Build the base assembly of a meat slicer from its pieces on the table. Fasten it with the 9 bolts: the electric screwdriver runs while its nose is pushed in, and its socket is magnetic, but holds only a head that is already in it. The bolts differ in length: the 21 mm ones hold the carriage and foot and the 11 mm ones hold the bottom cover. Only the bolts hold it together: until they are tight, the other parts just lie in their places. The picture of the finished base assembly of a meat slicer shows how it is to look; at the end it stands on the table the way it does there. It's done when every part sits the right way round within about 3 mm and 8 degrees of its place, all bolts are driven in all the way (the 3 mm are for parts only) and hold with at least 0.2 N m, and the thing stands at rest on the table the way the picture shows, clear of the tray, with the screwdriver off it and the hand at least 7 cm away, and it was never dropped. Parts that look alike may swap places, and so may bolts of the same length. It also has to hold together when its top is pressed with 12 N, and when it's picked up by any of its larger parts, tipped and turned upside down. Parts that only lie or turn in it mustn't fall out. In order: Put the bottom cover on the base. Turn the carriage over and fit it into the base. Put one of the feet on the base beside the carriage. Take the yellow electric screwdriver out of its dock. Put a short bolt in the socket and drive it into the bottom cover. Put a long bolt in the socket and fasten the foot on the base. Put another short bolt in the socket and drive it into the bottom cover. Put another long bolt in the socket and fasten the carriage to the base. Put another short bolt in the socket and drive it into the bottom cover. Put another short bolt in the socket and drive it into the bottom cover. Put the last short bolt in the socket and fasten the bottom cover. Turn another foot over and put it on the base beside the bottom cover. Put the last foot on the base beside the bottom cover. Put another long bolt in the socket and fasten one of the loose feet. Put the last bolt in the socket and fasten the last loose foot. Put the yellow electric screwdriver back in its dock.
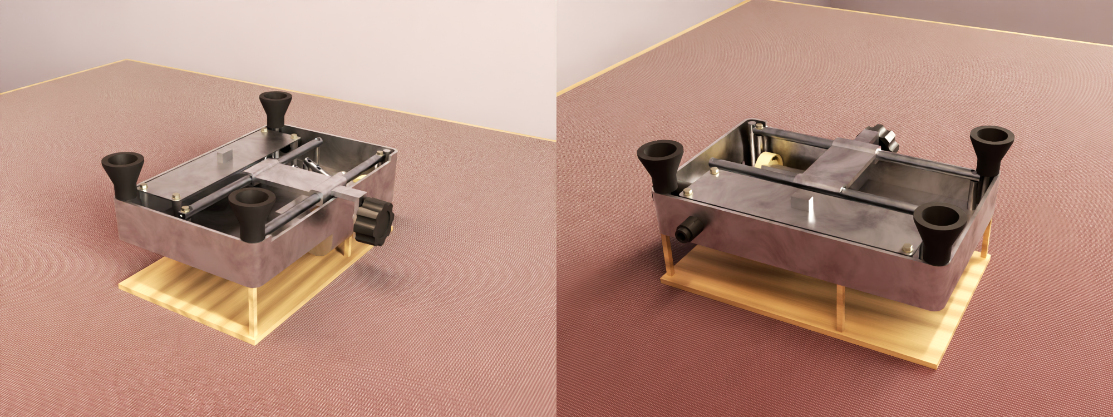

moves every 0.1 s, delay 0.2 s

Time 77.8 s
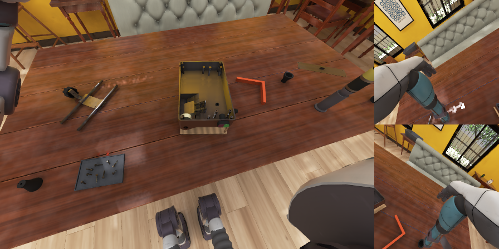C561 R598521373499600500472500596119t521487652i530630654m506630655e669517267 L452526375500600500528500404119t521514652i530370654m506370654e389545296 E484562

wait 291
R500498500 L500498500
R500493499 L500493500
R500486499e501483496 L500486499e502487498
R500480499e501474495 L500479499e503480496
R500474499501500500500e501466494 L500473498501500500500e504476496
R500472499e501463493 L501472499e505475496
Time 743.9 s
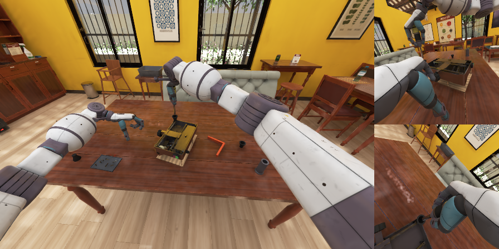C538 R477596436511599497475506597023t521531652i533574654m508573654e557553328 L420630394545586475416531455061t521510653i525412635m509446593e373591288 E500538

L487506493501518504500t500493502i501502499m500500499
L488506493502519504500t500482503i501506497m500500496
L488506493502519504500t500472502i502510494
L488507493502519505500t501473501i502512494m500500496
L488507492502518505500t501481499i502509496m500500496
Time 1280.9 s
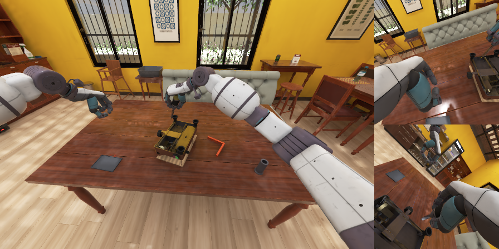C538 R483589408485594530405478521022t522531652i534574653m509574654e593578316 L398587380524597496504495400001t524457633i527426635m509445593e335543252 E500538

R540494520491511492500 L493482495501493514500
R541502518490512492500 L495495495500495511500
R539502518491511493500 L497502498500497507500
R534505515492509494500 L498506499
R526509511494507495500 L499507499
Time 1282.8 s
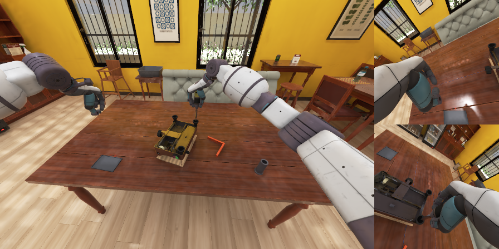C538 R515596422510599506413506550022t522531652i534574653m508573654e595566319 L393582377500600500517500401001t524457633i527426635m509445593e336539253 E500538

hold
hold
hold
hold
hold
hold
hold
hold
hold
hold
hold
Rm500495498
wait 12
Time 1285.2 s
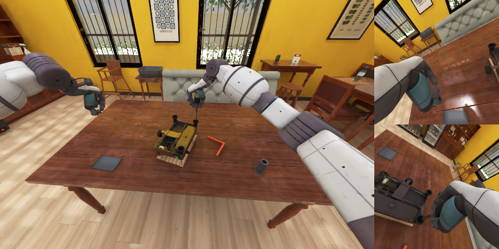C538 R515596422510599506413506550022t522531652i534574653m508574654e595566319 L393582377500600500517500401001t524457633i527426635m509445593e336539253 E500538

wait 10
Rt502521494
hold
hold
hold
hold
hold
hold
hold
hold
hold
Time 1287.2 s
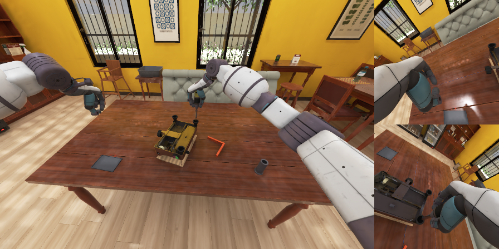C538 R515596422510599506413506550022t522531652i534574653m508574654e595566319 L393582377500600500517500401001t524457633i527426635m509445593e336539253 E500538

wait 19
R498501500499500498500
R495505501498500496500
R492508502497500495500
R492509503497500494500 L499500500500499500500
R494508503498500494500
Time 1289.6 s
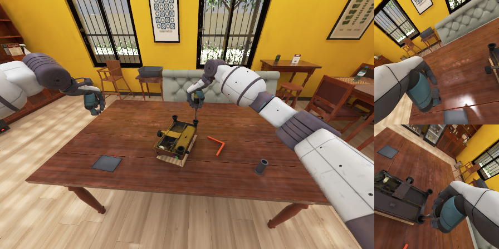C538 R513598423515599503414511549022t522531652i534574653m508574654e591565321 L393581377500600500517500401001t524457633i527426635m509445593e336539253 E500538

R494508502498500495500
R496507501498500496500 L501500499
R496507501498500497500e493497504
R498506501 Le500499500
R499505500
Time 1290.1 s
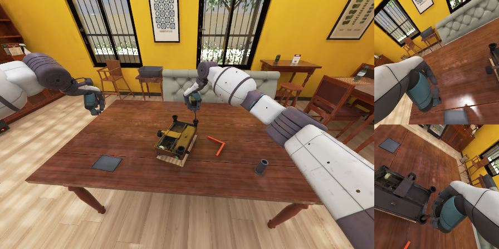C538 R511602423522597499415520549022t522531652i534574653m508574654e585563323 L393581377500600500518500402001t524457633i527426635m509445593e336539253 E500538

R499498501
R499503499
R498500501
R498499502
hold
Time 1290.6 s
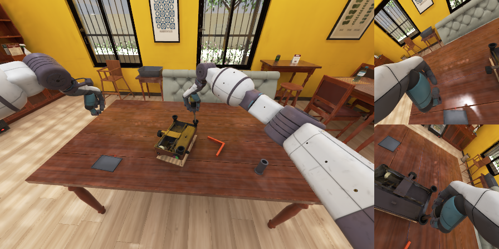C538 R510604424523597499415521549022t522531652i534574653m508574654e583562323 L393582377500600500518500402001t524457633i527426635m509445593e336539253 E500538

R500498499501500501500
R501498498
R502498498501500502500
R502498499501500502500
R503499498501500502500
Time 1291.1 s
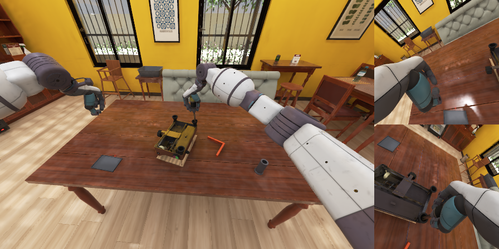C538 R510604424522597499415520549022t522531652i534574653m508574654e584563323 L393581377500600500518500402001t524457633i527426635m509445593e336539253 E500538

R502498498501500502500
R502498498501500502500
R502498498501500502500
R503498498501500502500
hold
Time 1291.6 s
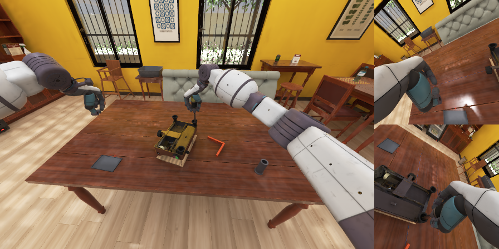C538 R511604423519598501414516549022t522531652i534574653m508574654e587564322 L393581377500600500518500402001t524457633i527426635m509445593e336539253 E500538

R502499499501500501500
R502499498501500502500
R503499498501500502500
R502498498501500502500
R503498499501500502500
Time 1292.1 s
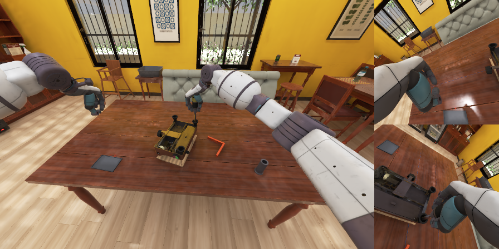C538 R512604423515599503414512549022t522531652i534574653m508574654e591567320 L393582377500600500518500402001t524457633i527426635m509445593e336539253 E500538

R503498499501500502500
R503498498
R501498498501500501500
R501499498501500502500
R501500499
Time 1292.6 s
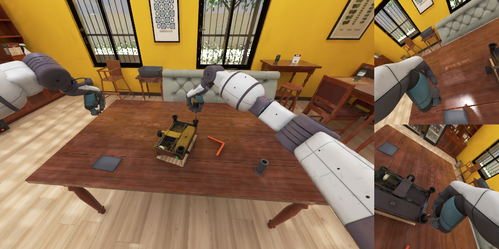C538 R514604422513599504414509550022t522531652i534574653m508574654e593568319 L393581377500600500518500402001t524457633i527426635m509445593e336539253 E500538

R502501499
hold
hold
hold
hold
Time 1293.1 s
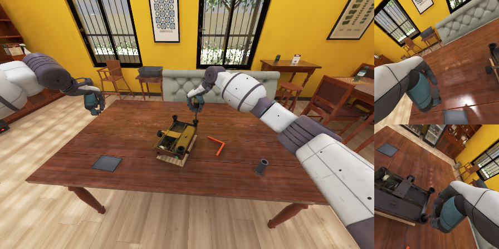C538 R514604422511599505413507550022t521531652i534574653m508574654e595569318 L393581377500600500518500402001t524457633i527426635m509445593e336539253 E500538

hold
hold
R500500500
R500498500m500494497
R500494500
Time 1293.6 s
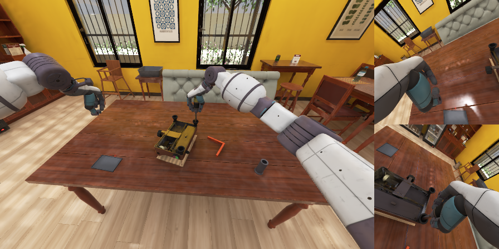C538 R514604422511599505413507550022t521531652i534574653m508574654e595569318 L393582377500600500518500402001t524457633i527426635m509445593e336539253 E500538

R500490500
R500486500
R500485499
R500486499
R500487500
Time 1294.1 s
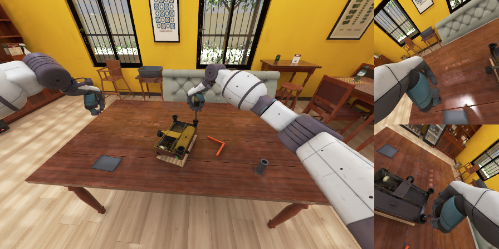C538 R514600422511599505413507550022t521531652i534574653m509574654e595567319 L393581377500600500518500402001t524457633i527426635m509445593e336539253 E500538

R499489500
R499491500
hold
hold
hold
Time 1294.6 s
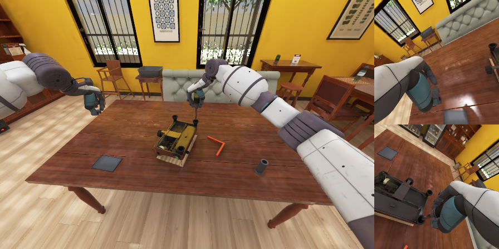C538 R514595422511599505413507550022t521531652i534574653m509574654e594565319 L393582377500600500518500402001t524457633i527426635m509445593e336539253 E500538

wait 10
Rm500494498
hold
hold
hold
hold
hold
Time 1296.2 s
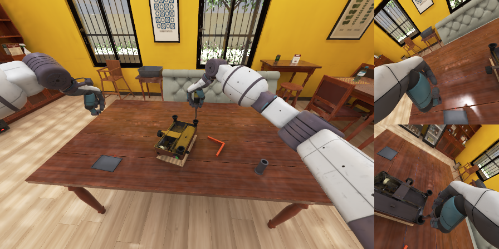C538 R514595422511599505413507550022t522531652i534574653m509574654e594565319 L393581377500600500518500402001t524457633i527426635m509445593e336539253 E500538

hold
Rm500494497
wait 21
Rt503520494
hold
hold
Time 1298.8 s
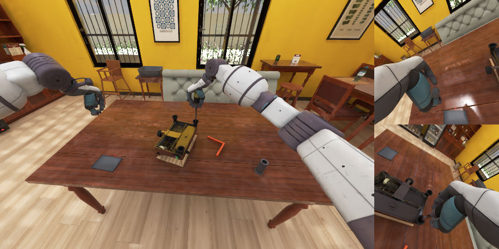C538 R514595422511599505413507550022t522531652i534574653m509574654e594565319 L393582377500600500518500402001t524457633i527426635m509445593e336539253 E500538

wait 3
R502501499501500501500
R504505498503500503500
R506508497503500505500
R507509496503500505500
R506509496503500505500
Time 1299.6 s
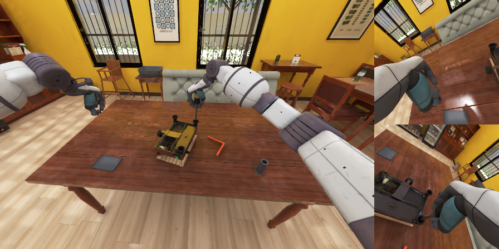C538 R515597422510599507413505550022t522531652i534574653m509573654e596567318 L393582377500600500518500402001t524457633i527426635m509445593e336539253 E500538

R505508497503500504500
R503507497502500504500
R503507498501500503500
R503506498501500502500
R501504499
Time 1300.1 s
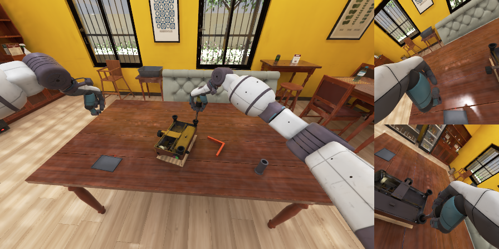C538 R517601420501599512413495550022t522531652i534574653m509573654e602573314 L393581377500600500518500402001t524457633i527426635m509445593e336539253 E500538

R501501499
hold
R502498499
R502498498
hold
